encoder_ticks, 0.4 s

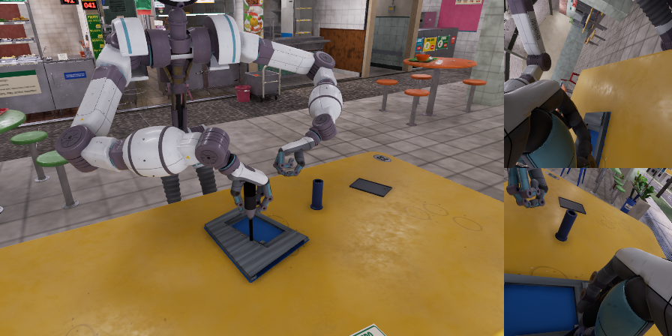R joints 70 30 -61 92 77 -69 -30, 683 16 901, -5 -2 -100, 17 98 -3, 22, tips 21 31 152, 34 69 153, 8 77 154. L joints 35 76 -49 113 133 -43 -128, 487 263 864, 43 -41 -80, 39 89 -25, 0, tips 24 -50 133, 28 -66 135, 9 -55 81. Torso joints 518. Base. Camera 1529 -368 1458, -83 38 -42, 43 90 -3
2847,2384,1358,3090,2928,1269,1706,22,21,31,152,34,69,153,8,77,154,2451,2907,1494,3335,3560,1563,594,0,24,-50,133,28,-66,135,9,-55,81,518,0,0,2048

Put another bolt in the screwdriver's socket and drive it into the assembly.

2842,2384,1357,3085,2929,1274,1699,6,25,62,143,31,61,150,7,58,145,2376,2873,1522,3316,3560,1546,346,0,25,-53,131,28,-65,135,9,-55,81,517,0,0,2048
